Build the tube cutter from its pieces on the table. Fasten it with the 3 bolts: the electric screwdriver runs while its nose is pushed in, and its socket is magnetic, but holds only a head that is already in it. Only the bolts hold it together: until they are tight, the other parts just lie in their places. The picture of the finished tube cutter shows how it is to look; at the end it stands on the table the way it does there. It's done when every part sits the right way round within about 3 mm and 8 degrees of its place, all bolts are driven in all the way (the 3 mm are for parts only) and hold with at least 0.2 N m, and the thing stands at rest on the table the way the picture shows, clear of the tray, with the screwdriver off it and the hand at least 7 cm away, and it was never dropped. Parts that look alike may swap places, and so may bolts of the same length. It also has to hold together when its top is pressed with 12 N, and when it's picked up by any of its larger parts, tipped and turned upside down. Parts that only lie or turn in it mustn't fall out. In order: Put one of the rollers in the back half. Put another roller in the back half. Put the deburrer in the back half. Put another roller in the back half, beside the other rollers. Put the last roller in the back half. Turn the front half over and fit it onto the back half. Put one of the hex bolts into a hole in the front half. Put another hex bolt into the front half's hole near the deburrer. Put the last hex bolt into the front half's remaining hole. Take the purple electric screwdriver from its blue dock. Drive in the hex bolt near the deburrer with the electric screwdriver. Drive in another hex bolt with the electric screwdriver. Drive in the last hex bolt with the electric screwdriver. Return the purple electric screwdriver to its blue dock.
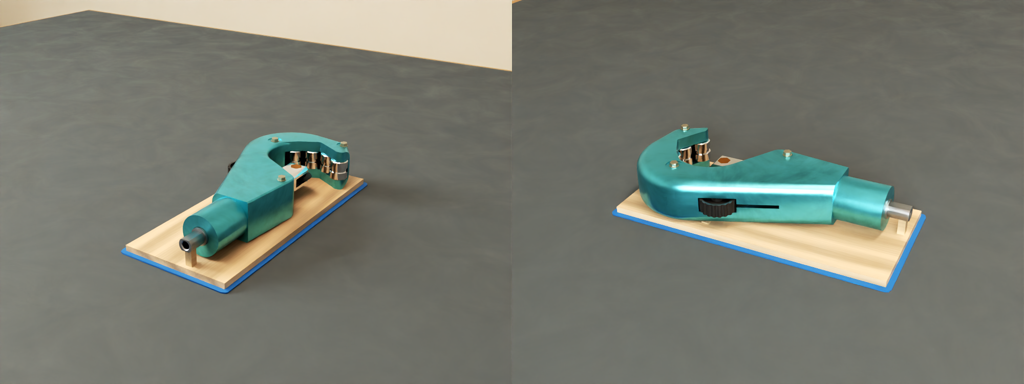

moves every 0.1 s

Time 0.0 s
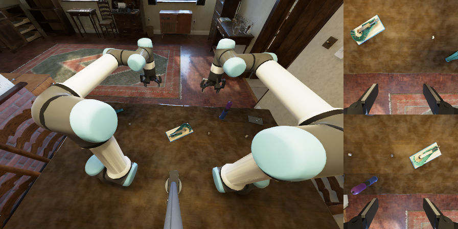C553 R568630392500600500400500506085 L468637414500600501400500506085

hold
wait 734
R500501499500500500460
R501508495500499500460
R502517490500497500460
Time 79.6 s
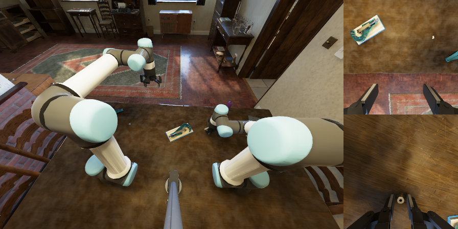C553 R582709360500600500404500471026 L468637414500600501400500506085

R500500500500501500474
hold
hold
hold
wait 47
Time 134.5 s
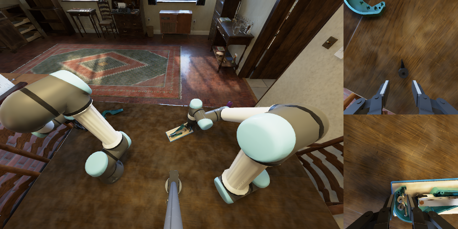C553 R542706369500600501408500461018 L320701367499600500551500414046

hold
hold
hold
R500495500 L501502499500499500492
R500486500 L504506499500496500500
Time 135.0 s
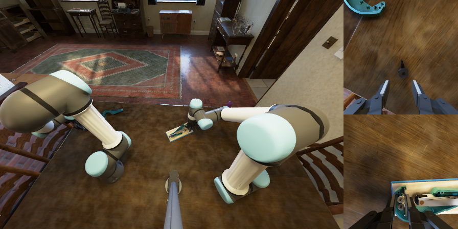C553 R542705369500600501408500461020 L321702367499600500552500414043

R501477500 L505512499500493500500
R501468502 L505517499500492500500
R501467502 L505518499500494500500
R500473501 L502514500
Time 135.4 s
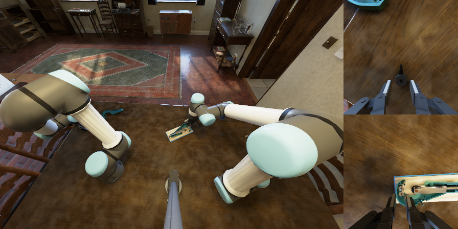C553 R543694369499600501408500461020 L323707367500600500560500420038

R500482501 L500508500
L500504500
R500498500
hold
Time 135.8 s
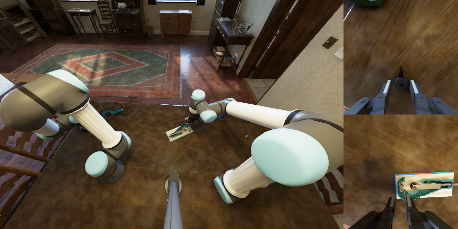C553 R543688369500600501408500461020 L323711367499600500560500420038

hold
L500500500500499500462
hold
hold
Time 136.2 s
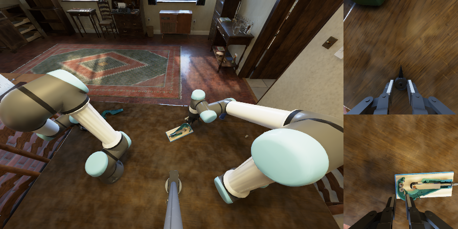C553 R542688369500600501408500461020 L323711367499600500561500421026

hold
hold
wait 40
R502501499500500500515 L501494500
R507501498 L501485500500501500500
